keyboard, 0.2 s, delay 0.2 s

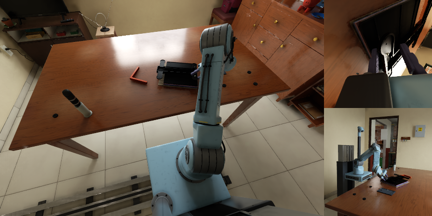R 239 588 619, -70 71 10, -71 -70 8, 45. Base. Camera 630, 0 84 54, 100 0 0

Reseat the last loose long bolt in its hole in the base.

-
